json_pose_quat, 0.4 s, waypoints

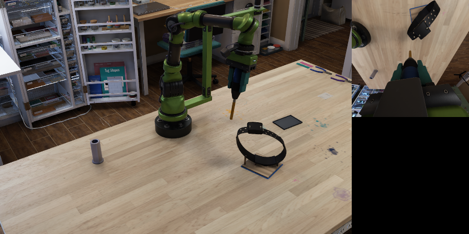R 374 31 1117, 2 -18 -98, 97 25 -2, 38. Camera 1307 -844 1757, -72 47 -52, 56 83 -3
{"arm": {"position": [0.374, 0.031, 1.117], "rotation": [0.063, 0.609, 0.788, -0.063], "gripper": 0.038}}

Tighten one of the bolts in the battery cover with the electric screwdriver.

{"arm": {"position": [0.412, 0.070, 1.098], "rotation": [-0.002, 0.562, 0.827, 0.000], "gripper": 0.028}}
